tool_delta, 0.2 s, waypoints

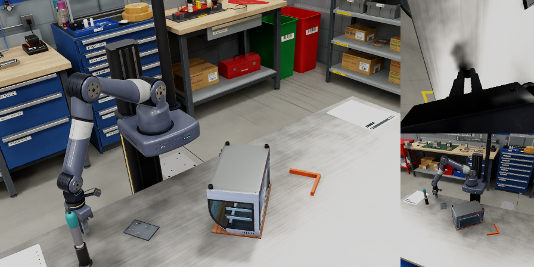R -537 1072 1203, 0 100 1, 76 0 -66, 17. Base. Camera 1088, -4 50 87, 100 9 0

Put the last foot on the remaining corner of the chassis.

R500500500500499500498 B500500500
